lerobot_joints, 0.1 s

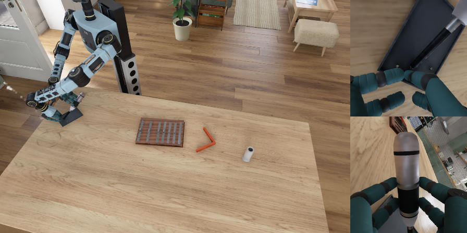R joints 33 12 -62 78 109 -45 -47, 396 176 83, -14 96 -23, 53 27 80, 26, tips 18 -22 130, 19 20 130, -19 21 131, -19 -21 130. L joints 75 13 -96 43 88 -90 -29, 535 176 18, -28 14 -95, -46 85 26, 0, tips 1 0 133, 19 -13 105, -19 -13 106, -19 13 106. Torso joints 669. Base. Camera 627 1369 1166, -44 -46 -77, -72 69 -1
{"right_j1.pos": 33.5, "right_j2.pos": 12.0, "right_j3.pos": -61.8, "right_j4.pos": 78.1, "right_j5.pos": 109.2, "right_j6.pos": -45.1, "right_j7.pos": -47.3, "right_grip.pos": 23, "right_thumb_x.pos": 18.3, "right_thumb_y.pos": -21.8, "right_thumb_z.pos": 130.3, "right_index_x.pos": 18.6, "right_index_y.pos": 20.2, "right_index_z.pos": 130.4, "right_middle_x.pos": -18.6, "right_middle_y.pos": 21.3, "right_middle_z.pos": 131.1, "right_ring_x.pos": -18.6, "right_ring_y.pos": -20.7, "right_ring_z.pos": 130.4, "left_j1.pos": 74.7, "left_j2.pos": 13.2, "left_j3.pos": -96.4, "left_j4.pos": 43.3, "left_j5.pos": 87.9, "left_j6.pos": -90.3, "left_j7.pos": -28.7, "left_grip.pos": 0, "left_thumb_x.pos": 1.0, "left_thumb_y.pos": -0.1, "left_thumb_z.pos": 132.5, "left_index_x.pos": 18.6, "left_index_y.pos": -12.8, "left_index_z.pos": 105.3, "left_middle_x.pos": -18.6, "left_middle_y.pos": -12.6, "left_middle_z.pos": 105.8, "left_ring_x.pos": -18.6, "left_ring_y.pos": 12.7, "left_ring_z.pos": 105.8, "t1.pos": 669.0, "forward.pos": 0.0, "left.pos": 0.0, "turn_left.pos": 0.0}

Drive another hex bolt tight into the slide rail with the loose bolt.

{"right_j1.pos": 33.8, "right_j2.pos": 11.5, "right_j3.pos": -61.5, "right_j4.pos": 77.1, "right_j5.pos": 109.6, "right_j6.pos": -45.6, "right_j7.pos": -47.4, "right_grip.pos": 10, "right_thumb_x.pos": 18.7, "right_thumb_y.pos": -0.8, "right_thumb_z.pos": 122.3, "right_index_x.pos": 19.6, "right_index_y.pos": -10.8, "right_index_z.pos": 114.4, "right_middle_x.pos": -17.6, "right_middle_y.pos": -11.2, "right_middle_z.pos": 115.9, "right_ring_x.pos": -17.6, "right_ring_y.pos": 11.8, "right_ring_z.pos": 113.8, "left_j1.pos": 74.3, "left_j2.pos": 13.1, "left_j3.pos": -96.4, "left_j4.pos": 42.9, "left_j5.pos": 87.8, "left_j6.pos": -89.9, "left_j7.pos": -28.9, "left_grip.pos": 0, "left_thumb_x.pos": 1.1, "left_thumb_y.pos": -0.8, "left_thumb_z.pos": 132.4, "left_index_x.pos": 18.6, "left_index_y.pos": -12.9, "left_index_z.pos": 105.2, "left_middle_x.pos": -18.6, "left_middle_y.pos": -12.7, "left_middle_z.pos": 105.8, "left_ring_x.pos": -18.6, "left_ring_y.pos": 12.9, "left_ring_z.pos": 105.9, "t1.pos": 668.7, "forward.pos": 0.1, "left.pos": -0.1, "turn_left.pos": 0.0}
